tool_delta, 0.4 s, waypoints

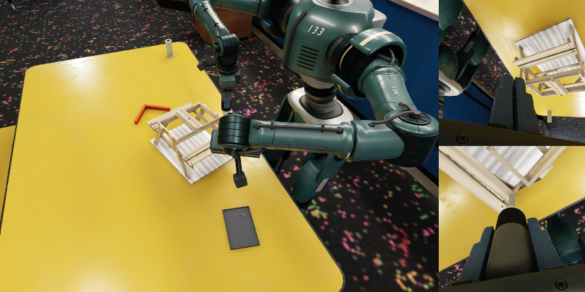R 26 621 858, 0 100 0, -6 0 100, 36. L 46 536 525, 9 81 57, -99 0 15, 2. Base. Camera 885, 0 70 71, 100 0 0

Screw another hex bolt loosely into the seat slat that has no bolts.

R498500499500501450464 L500500499500500500498 B500500500
